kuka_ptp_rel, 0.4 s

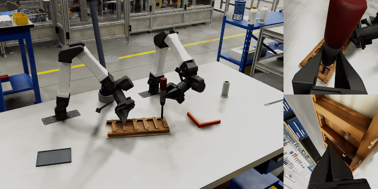R joints 65 9 133 3 135 -35, 326 -61 44, 81 6 -58, -58 12 -80, 0. L joints -2 10 115 50 22 95, 380 137 178, 7 -92 -38, -100 -7 -2, 29. Camera 1417 -640 873, -75 47 -48, 52 85 2

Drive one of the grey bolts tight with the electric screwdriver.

L: PTP_REL {A1 0.93, A2 -0.42, A3 0.63, A4 -1.72, A5 0.49, A6 1.91}
L: GRIP(19.2)
